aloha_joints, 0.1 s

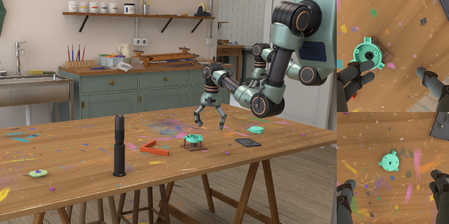R joints 36 -6 76 -5 -112 -88, 588 -195 184, 0 0 -100, 0 100 0, 126, tips 0 -75 146, 12 74 147, -12 74 147. L joints 10 -2 101 -1 -108 36, 476 222 110, 6 -2 -100, -80 -59 -3, 72, tips 0 50 145, 12 -39 141, -12 -39 141. Torso joints 781. Base. Camera -893 1427 553, 79 -57 -21, -58 -81 3
[0.174, -0.038, 1.764, -0.017, -1.878, 0.634, 0.57, 0.000, 0.050, 0.145, 0.012, -0.039, 0.141, -0.012, -0.039, 0.141, 0.631, -0.101, 1.321, -0.087, -1.953, -1.544, 1.00, 0.000, -0.075, 0.146, 0.012, 0.074, 0.147, -0.012, 0.074, 0.147, 0.781, 0.000, 0.000, 0.000]

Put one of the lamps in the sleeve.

[0.116, -0.045, 1.800, -0.022, -1.841, 0.281, 0.43, 0.000, 0.041, 0.140, 0.012, -0.028, 0.130, -0.012, -0.028, 0.130, 0.631, -0.101, 1.321, -0.087, -1.952, -1.544, 1.00, 0.000, -0.075, 0.146, 0.012, 0.074, 0.147, -0.012, 0.074, 0.147, 0.781, 0.000, 0.000, 0.000]
